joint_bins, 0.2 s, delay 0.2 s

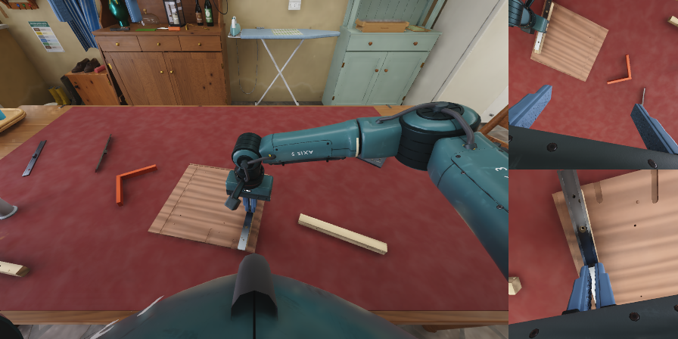R joints 88 11 -106 90 -93 73 -89, 432 11 55, 2 0 -100, 19 98 0, 7. L joints 131 26 -107 49 -63 115 -156, 523 258 481, 0 0 -100, 0 100 0, 110. Torso joints 355. Base. Head 0 45. Camera 111 0 526, 71 0 -71, 0 -100 0

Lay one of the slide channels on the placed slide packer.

127 128 127 128 127 127 129 0 128 128 128 128 128 128 128 255 128 128 128 128 128 128
